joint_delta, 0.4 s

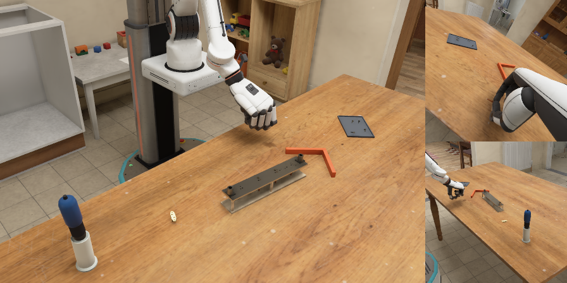R joints 23 17 129 -89 -28 81, 557 -82 30, -1 12 -99, 99 15 1, 0, tips 24 57 154, 27 74 157, 9 63 94, -14 59 84, -30 58 76. Torso joints 448. Base. Camera 1260 -989 717, -60 58 -55, 69 72 1

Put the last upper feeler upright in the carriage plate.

R559543420516440358500t501503499i500498499m500499500r500500500l500500500 B500500500
